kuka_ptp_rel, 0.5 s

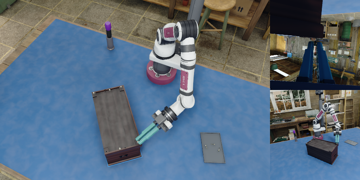R joints -34 39 117 -125 70 135, 491 82 171, 81 -47 -36, 50 87 0, 6. Camera 835 221 1068, -51 -24 -82, -42 91 0

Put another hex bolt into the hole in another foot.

PTP_REL {A1 0.24, A2 0.19, A3 0.05, A4 -0.35, A5 -0.03, A6 0.31}
GRIP(0.3)
